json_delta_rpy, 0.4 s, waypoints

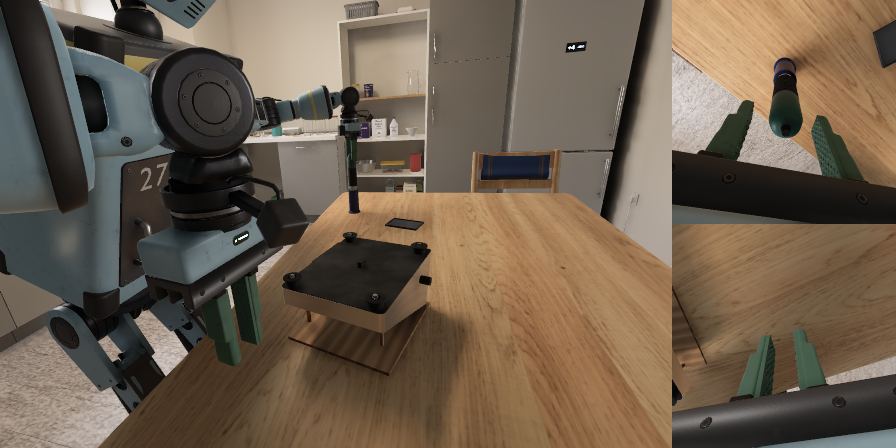R 395 -306 217, 0 0 -100, -18 -98 0, 20. L 262 736 227, 0 0 -100, 50 -87 0, 58. Base. Camera 566 -530 419, -27 90 -34, 96 27 -7

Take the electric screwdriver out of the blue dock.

{"right": {"position": {"x": 0.1, "y": 0.0, "z": 0.0}}, "left": {"position": {"x": 0.9, "y": -1.8, "z": -54.7}, "rotation": {"roll": 0.0, "pitch": -0.1, "yaw": 0.0}}, "base": {"forward": 0.0, "left": 0.2, "turn_left": 0.0}}
